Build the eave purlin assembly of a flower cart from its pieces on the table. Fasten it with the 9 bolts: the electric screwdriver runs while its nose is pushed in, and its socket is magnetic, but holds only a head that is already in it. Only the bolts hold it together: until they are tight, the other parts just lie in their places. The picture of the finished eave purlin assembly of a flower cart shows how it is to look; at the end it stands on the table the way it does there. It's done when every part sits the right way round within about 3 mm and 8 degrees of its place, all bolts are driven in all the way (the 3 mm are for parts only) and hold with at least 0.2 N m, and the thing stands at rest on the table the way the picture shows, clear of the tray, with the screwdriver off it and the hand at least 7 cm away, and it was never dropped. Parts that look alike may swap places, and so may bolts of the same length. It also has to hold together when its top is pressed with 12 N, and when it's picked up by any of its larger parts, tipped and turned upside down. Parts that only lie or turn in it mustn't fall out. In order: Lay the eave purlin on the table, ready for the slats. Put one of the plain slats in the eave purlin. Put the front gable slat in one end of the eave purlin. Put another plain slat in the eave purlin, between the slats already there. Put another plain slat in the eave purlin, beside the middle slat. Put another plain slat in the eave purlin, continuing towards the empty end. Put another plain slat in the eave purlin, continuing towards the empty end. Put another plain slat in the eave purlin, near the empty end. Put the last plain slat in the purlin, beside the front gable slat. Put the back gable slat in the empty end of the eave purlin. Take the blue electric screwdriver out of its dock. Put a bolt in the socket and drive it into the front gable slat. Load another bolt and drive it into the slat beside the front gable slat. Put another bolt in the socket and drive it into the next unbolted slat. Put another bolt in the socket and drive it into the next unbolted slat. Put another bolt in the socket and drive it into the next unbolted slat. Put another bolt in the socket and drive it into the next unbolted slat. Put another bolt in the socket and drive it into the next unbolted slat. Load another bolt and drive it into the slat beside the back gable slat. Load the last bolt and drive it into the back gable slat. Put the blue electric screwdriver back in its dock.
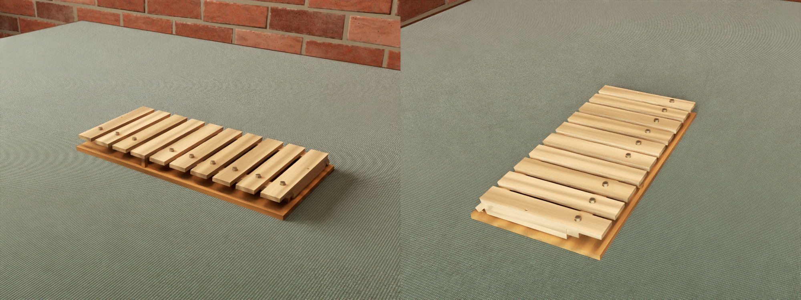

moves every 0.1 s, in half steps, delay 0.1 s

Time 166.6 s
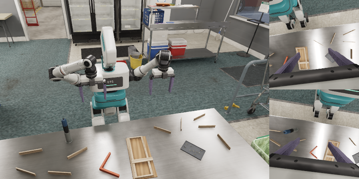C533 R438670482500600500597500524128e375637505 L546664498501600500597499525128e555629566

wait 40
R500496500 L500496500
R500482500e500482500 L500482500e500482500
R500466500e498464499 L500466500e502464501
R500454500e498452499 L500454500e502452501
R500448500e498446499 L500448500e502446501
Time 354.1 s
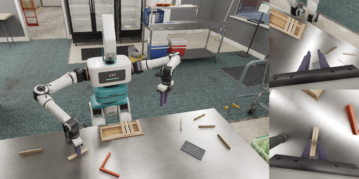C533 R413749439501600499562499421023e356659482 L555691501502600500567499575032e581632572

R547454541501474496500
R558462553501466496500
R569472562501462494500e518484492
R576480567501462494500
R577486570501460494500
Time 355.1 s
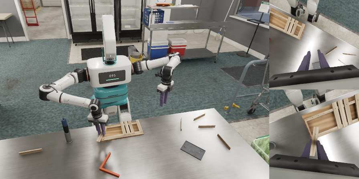C533 R450737472510599502597491477023e368654476 L555691501502600500567499575032e581633572

R579500570498462491500
R576508567498462491500
R572512563498462491500
R560520554497468493500e561508491
R547524541497476495500
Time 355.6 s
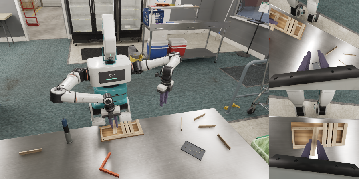C533 R471738490515599504598484514023e387654471 L555691501502600500567499575032e581632572

R529526525499484496500
R515526516500492498500
R505522505
R500518502
R498514500
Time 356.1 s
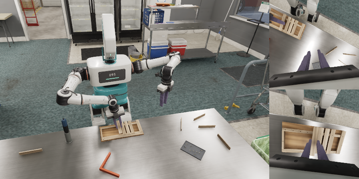C533 R476745495517598505596483524023e396658470 L555691501502600500567499575032e581632572

R498508500498500498500
R500504498
R500502500500500500500
R500500500
hold
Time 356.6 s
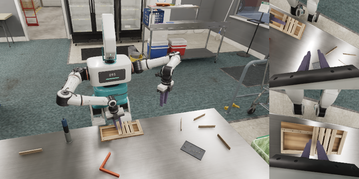C533 R476747495517598504595482524023e395659470 L555691501502600500567499575032e581632572

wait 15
R500502500
R500506500
R498510498
R498510498
R498508500
